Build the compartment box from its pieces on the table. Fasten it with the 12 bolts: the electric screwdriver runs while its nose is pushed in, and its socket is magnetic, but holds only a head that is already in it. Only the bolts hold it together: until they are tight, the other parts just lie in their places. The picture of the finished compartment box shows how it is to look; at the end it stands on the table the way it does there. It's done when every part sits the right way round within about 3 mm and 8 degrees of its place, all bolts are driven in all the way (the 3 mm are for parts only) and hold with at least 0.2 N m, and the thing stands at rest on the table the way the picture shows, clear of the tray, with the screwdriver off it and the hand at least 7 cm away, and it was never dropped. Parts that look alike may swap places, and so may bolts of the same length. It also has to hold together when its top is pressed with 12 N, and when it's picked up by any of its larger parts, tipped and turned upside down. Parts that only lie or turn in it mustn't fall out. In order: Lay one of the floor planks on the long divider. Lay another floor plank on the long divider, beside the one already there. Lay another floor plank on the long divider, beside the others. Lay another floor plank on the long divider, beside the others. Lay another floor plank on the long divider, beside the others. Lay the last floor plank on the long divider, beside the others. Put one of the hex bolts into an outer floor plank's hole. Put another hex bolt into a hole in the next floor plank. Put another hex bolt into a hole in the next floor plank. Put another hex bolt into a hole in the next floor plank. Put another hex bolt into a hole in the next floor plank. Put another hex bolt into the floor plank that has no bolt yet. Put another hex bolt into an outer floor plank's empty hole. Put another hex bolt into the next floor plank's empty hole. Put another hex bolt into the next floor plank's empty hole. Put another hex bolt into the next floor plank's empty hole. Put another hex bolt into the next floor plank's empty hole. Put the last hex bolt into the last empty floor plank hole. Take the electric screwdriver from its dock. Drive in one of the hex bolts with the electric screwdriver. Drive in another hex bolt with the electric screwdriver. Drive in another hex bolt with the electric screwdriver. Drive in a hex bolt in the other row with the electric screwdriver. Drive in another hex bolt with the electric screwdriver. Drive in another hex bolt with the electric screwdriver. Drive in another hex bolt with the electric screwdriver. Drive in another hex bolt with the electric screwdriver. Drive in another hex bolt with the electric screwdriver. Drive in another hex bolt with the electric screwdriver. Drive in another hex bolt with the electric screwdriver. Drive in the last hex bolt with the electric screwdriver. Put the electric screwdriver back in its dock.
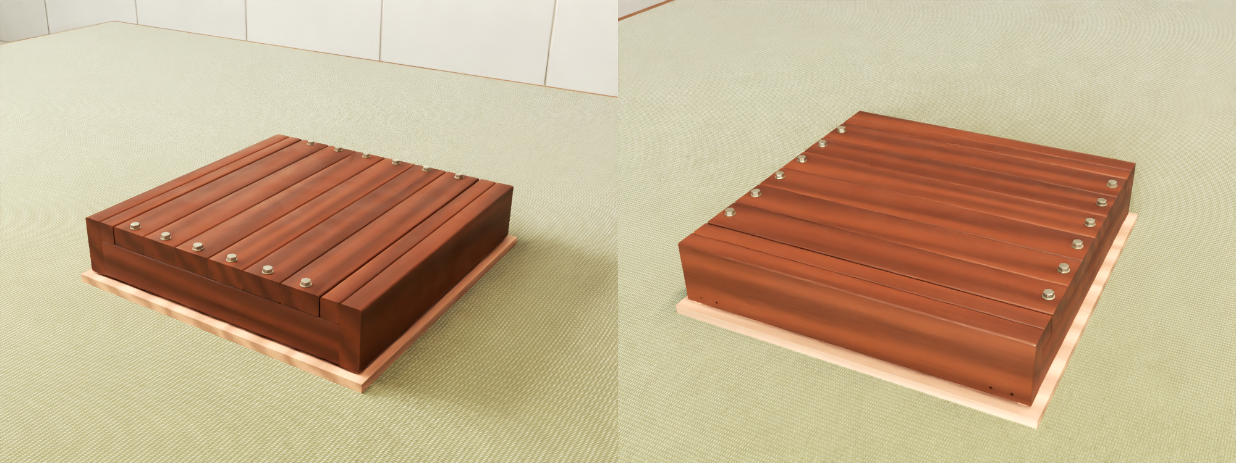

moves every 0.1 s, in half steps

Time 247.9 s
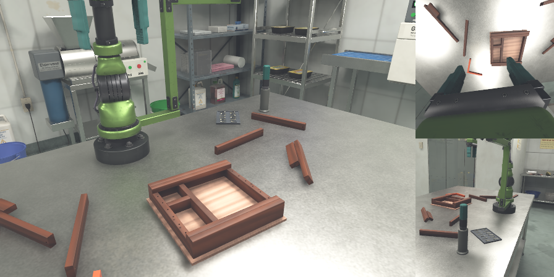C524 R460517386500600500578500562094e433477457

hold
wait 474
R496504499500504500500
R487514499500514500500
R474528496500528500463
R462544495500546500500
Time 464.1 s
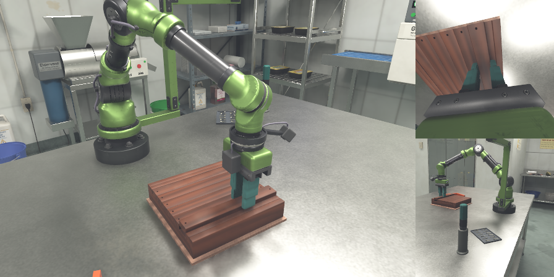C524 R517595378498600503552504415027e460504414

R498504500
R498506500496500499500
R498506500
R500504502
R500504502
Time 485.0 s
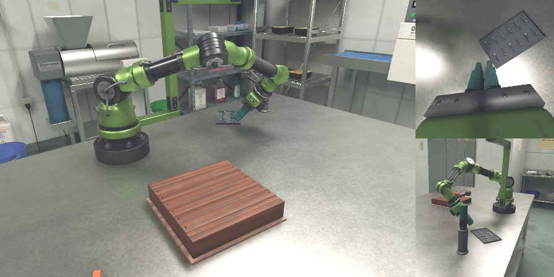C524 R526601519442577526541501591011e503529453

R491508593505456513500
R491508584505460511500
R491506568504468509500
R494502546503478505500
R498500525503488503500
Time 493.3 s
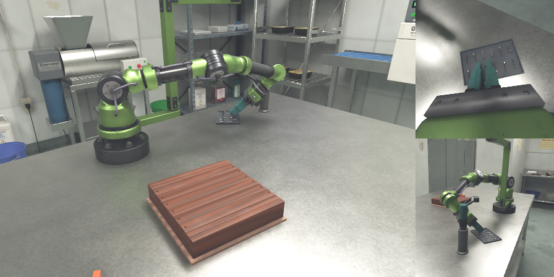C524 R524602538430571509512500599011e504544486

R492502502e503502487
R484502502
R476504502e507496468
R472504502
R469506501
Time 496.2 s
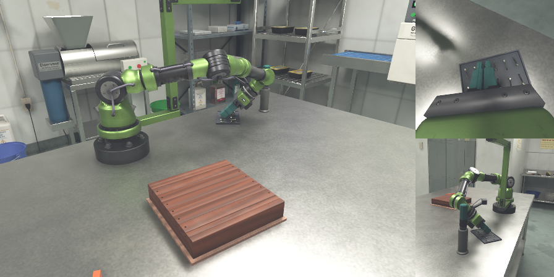C524 R514605538430571509512500599006e506542476

R505478485497508497500
R507476470498516490500
R513478450496528484500
R517482430494536481500e485448391
R519488415491544478500
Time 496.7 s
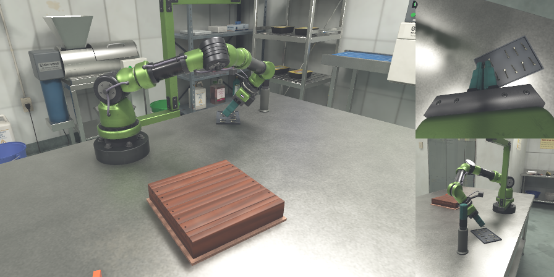C524 R517600526443580521535501594006e504532459

R521492407488548474500
R522494400486550475500e445436396
R522494398484550475500
R521492398482550477500
R522492398479548480500
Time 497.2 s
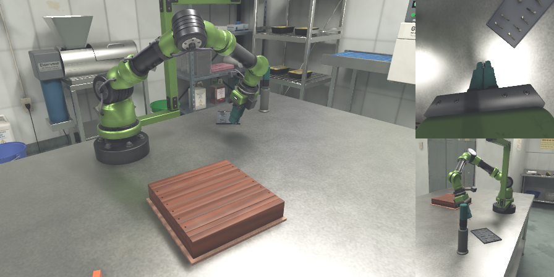C524 R523598499475593527573500568006e489515434

R521492397477548481500e435444466
R521492395476550483500
R520492393474550486500
R520490393473550488500
R518490393473548490500e458460512
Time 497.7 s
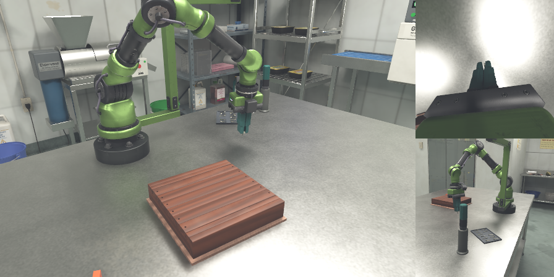C524 R528595471498599511596499529006e473500429

R516490392471548492500
R513490390470550495500
R513490390469550497500e490484517
R511490391469548501500
R511490391470548503500
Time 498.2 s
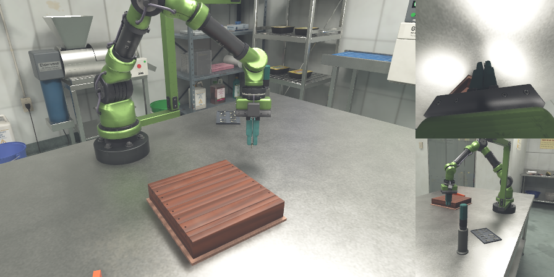C524 R531593441499599484599498484006e468495433

R511490391470550505500
R510490393471550507500
R508490395472548511500
R506490396472548513500
R505488396473548517500e549548491
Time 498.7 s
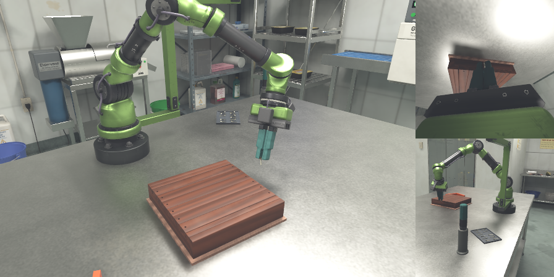C524 R534590413478591464581497442006e476500435

R505488398475548518500
R504490403478548520500
R504494413481542517500
R503498432485532514500
R503502452488522509500
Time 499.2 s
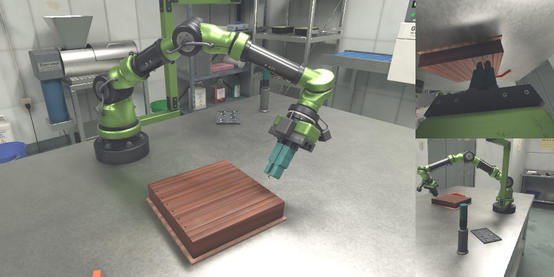C524 R534588391451579463555495417006e491518433

R502506475493512506500
R502508489497506503500
hold
hold
hold
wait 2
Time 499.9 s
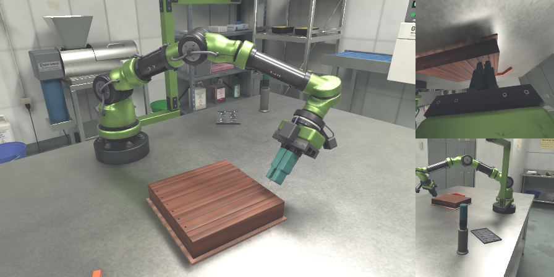C524 R535589389448577464552494414006e494523433

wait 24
R500504500
R498508500502500500500
R498514500504500501500
R500516500
R500514500
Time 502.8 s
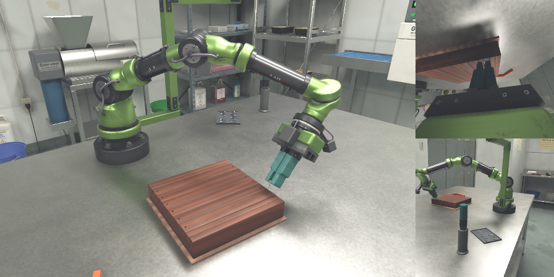C524 R534592389448578465551496414006e494524432

R500508500
R500506500
R500506500
hold
R500502500
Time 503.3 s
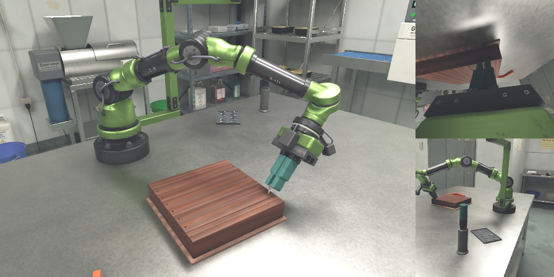C524 R534594389448578465552496414006e494525432

R500502500
hold
hold
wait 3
R500502500
R500504500
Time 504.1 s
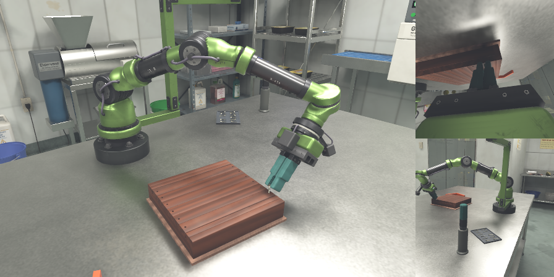C524 R534594389448578465552496414006e494525432

R500508500
R500508500
R500506500
R500504500500500502514
R500502500500500502505
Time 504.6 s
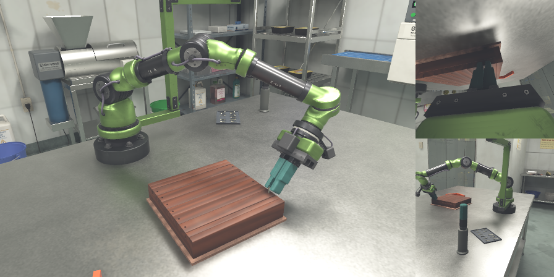C524 R534596389447577465552497414006e495526432

hold
hold
hold
hold
hold
hold
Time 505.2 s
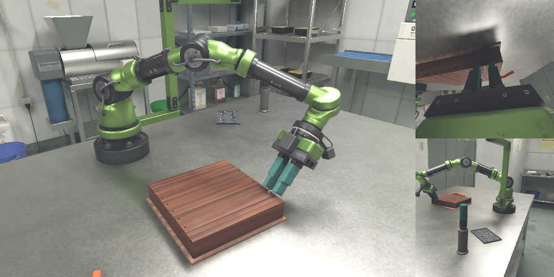C524 R534596389447577465552497414020e495527432

hold
hold
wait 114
R500494502501498498500
R501486506
R500482518505490497500
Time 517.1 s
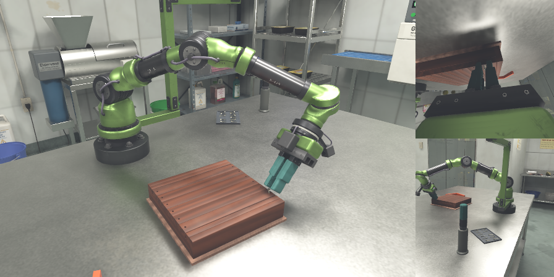C524 R534594389448578465552497415011e494525432

R501484539509482494500
R500492562514470489500
R501500584517462484500e449426500
R502506598520456481500
R504508604523454482500
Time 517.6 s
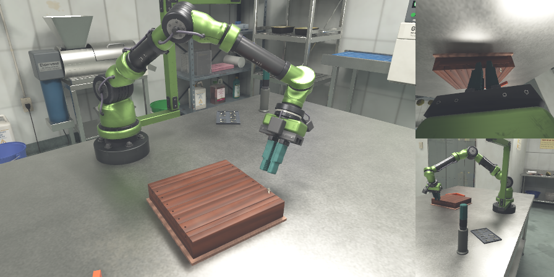C524 R535593407468587463574499433011e484508433

R503512608525452484500
R501512609527452483500
R499510609528452487500
R499510609529452491500
R499510611530452495500e485494489
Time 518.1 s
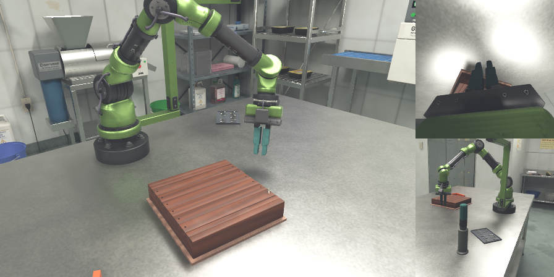C524 R535596436494597477596500472011e474499434

R497508612530452497500
R495508612531452499500
R493510612531452499500
R493510612531452503500e521528483
R493510610530452505500
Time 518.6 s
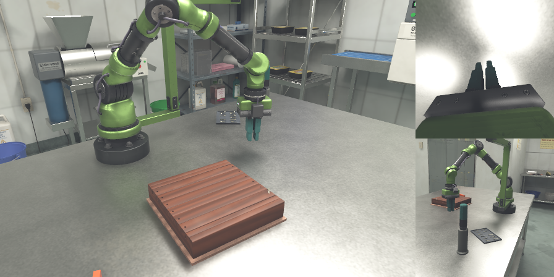C524 R534598466499600504599500517011e476501431

R491508609529452510500
R489506609527452512500e549550501
R487506610526452514500
R487508610526452514500
R487506610524452517500
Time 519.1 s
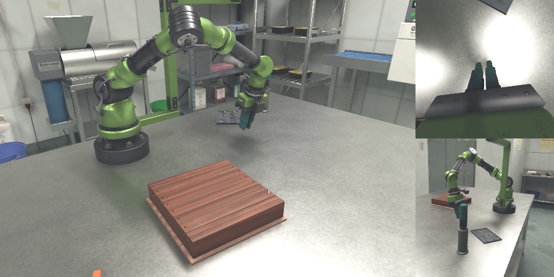C524 R531600495481595524581501558011e489514433

R488504606523452519500
R485504604520452522500e559568568
R485504602518452525500
R485504602516452525500
R486506600514452525500
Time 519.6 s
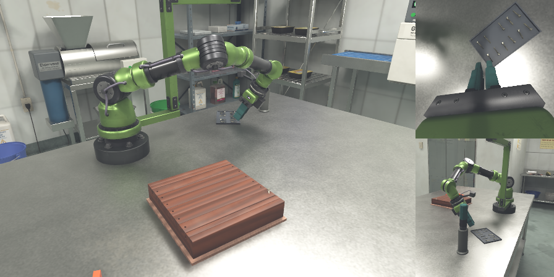C524 R527601523450583525548502588011e504531455

R486506591512456524500
R490502580511462520500
R491500560508472515500
R493500541507480511500e490560572
R499500521503490505500e496552534
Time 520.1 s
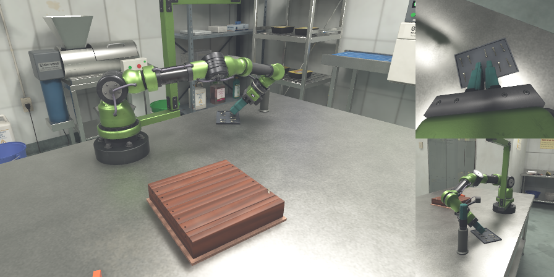C524 R524602542431571512518500598011e505547486

R502502508
hold
hold
hold
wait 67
R498500500
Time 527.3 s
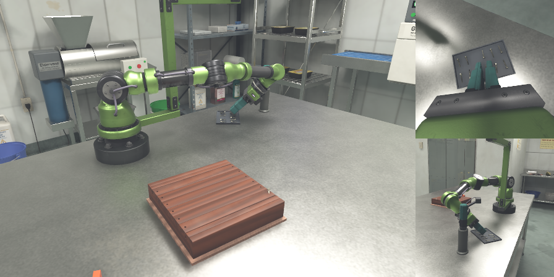C524 R524602543430571512517500599011e505551487

R492500502500498500500
R486502503
R476504504500496500500
R470504503500496500500
R470504503500496500500
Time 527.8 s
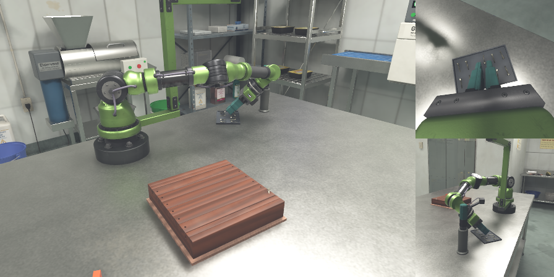C524 R519603543430571510514500599011e506549483

R474506504500496500500
R481508505
R484510504
R490510500
R496508499
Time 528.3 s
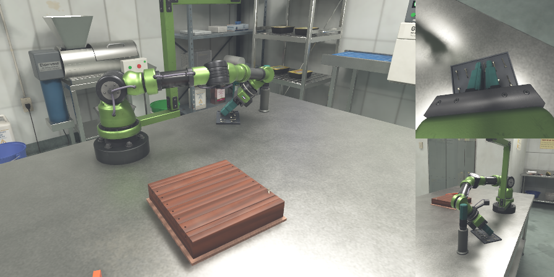C524 R514605544430571509513500599011e506550480

R498506499
hold
hold
hold
R500500500500500500489
hold
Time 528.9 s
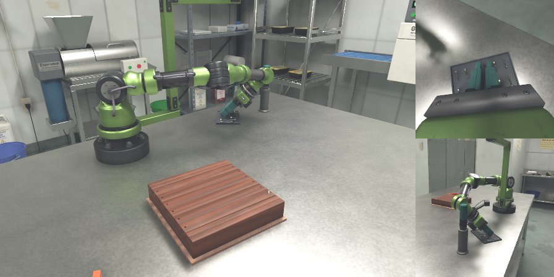C524 R514606544430571509513500599010e506550479

hold
hold
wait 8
R500494500
R500486498
R501480487499506496500
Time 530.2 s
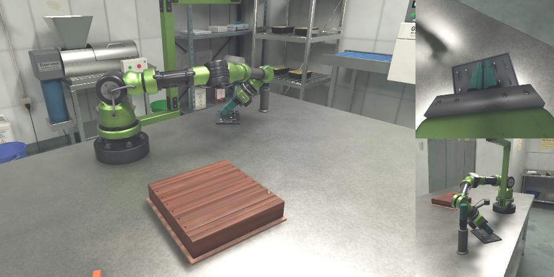C524 R514604544430571509513500599006e506549479

R504476474498514492500
R509478453495524487500e505478408
R513484433492534481500
R516488418491542478500
R517490408490548476500
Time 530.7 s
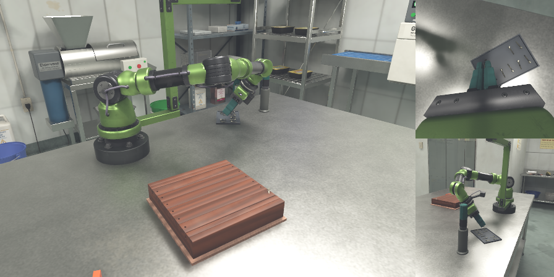C524 R517599528448582523541501591006e506542454

R520494401488550474500e459466370
R520494401484550477500
R520494399480548478500e445460406
R519492397479548480500
R519492397477550481500
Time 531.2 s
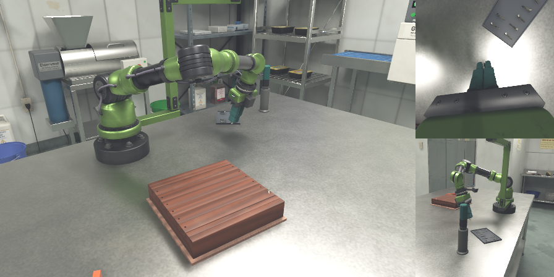C524 R523597501479594526578500563006e493532425

R517494395476550483500e438452447
R516492394474548486500
R518492391473548488500e443456468
R516492392471550490500
R514490392471550492500
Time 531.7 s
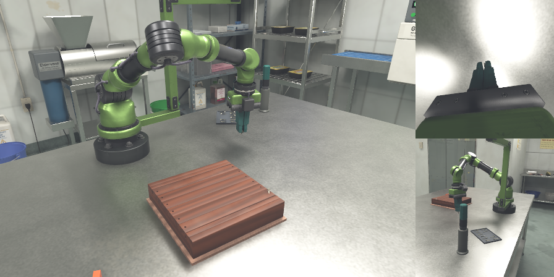C524 R527595472498600507598500522006e477519414

R514490392470548495500e463460498
R511490391469548497500
R509490391469550501500
R507490390470550503500e489476513
R506488392470548505500
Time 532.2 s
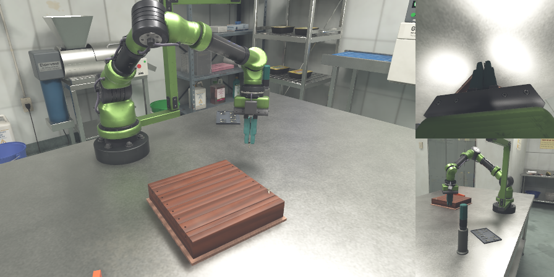C524 R529593443496598480597499477006e470510415

R506486394471548509500
R506486396472550511500
R504488394472550513500e524506517
R502488395475548516500
R501488397475548518500
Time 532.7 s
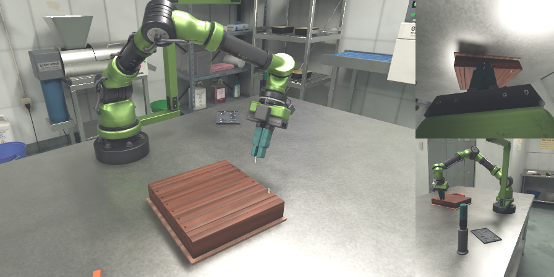C524 R530589414471589465577500436006e475510420

R502488403477546518500
R504490411479542517500
R502498428483534516500
R500504449488524511500
R501508471493514506500
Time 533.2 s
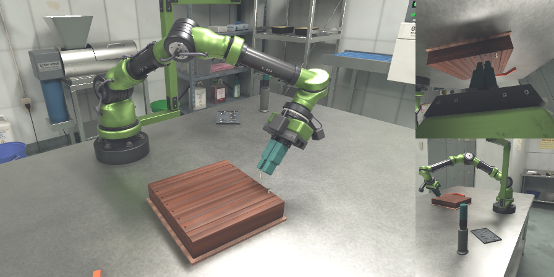C524 R531588395448578465553497415006e486519425

R501508487497506503500
hold
hold
hold
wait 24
R500502500
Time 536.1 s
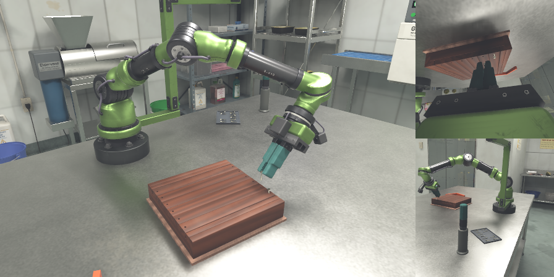C524 R531589395447577465552497415006e488521425

R500508500
R500512500
R500516500
R500516500502500501500
R498512500
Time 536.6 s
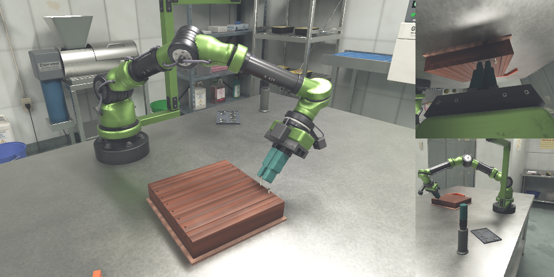C524 R531592394447577466552498414006e488523424

R500508500
R500506500
R500506500
Re498506492
R498504500
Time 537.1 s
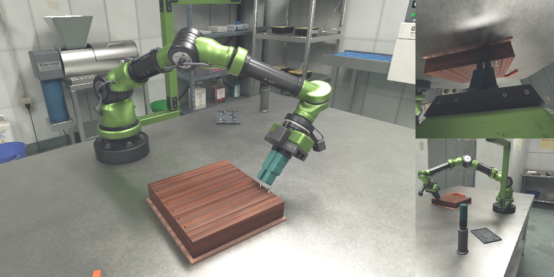C524 R531594395447577466552498415006e489524424

hold
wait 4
R500502498
R500504498
R500506500
R500508500
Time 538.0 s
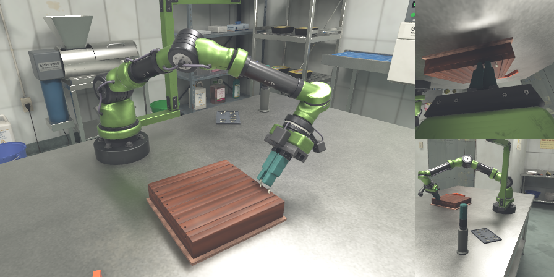C524 R531595395447577466552498414006e489525423

R500508500
R500506500500500500515
R500504500500500500505
hold
hold
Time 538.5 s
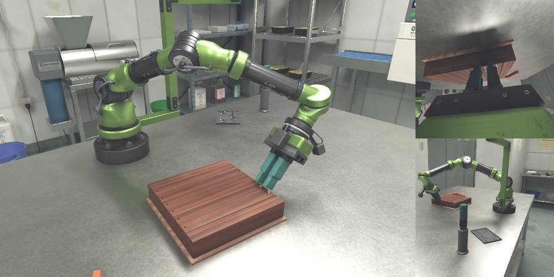C524 R531596395447577466552498414021e489525423

hold
hold
hold
hold
hold
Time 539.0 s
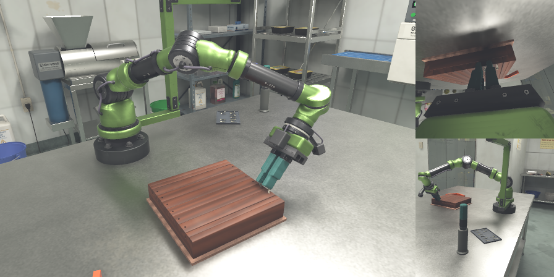C524 R531596395447577466552498414011e489525423

hold
hold
hold
hold
hold
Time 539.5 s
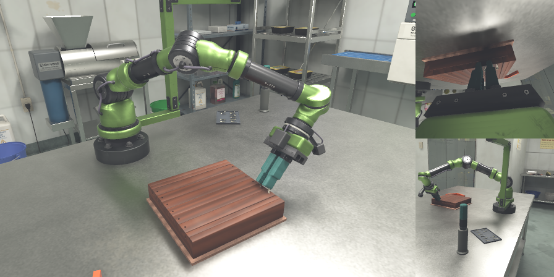C524 R531596395447577466552498414011e489525423

hold
hold
hold
hold
hold
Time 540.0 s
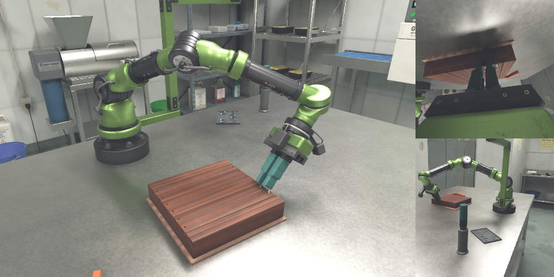C524 R531596395447577466552498414011e489525423

hold
hold
hold
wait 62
R500498500
R499492502
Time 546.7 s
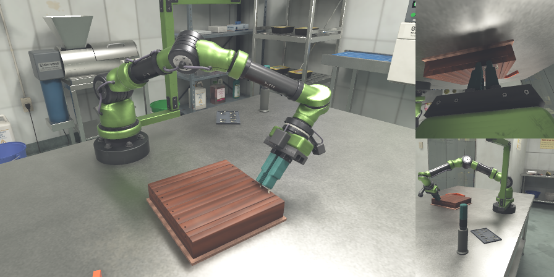C524 R531596395447577466552498414011e489525423

R499486506500496498500
R501484520501488498500
R501484539505478497500
R502490561507466494500
R504498577508458492500
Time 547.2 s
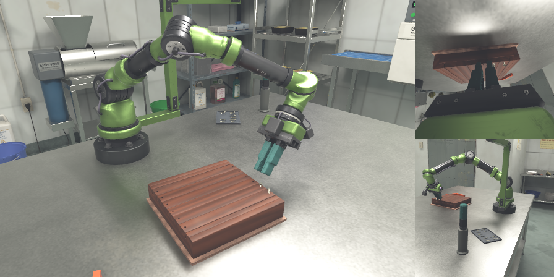C524 R531592405457580459568498426011e485518424

R505504591512452491500e473464498
R505508600512448491500
R505510601513446493500
R505508601515446494500
R503508602515446494500e492490502
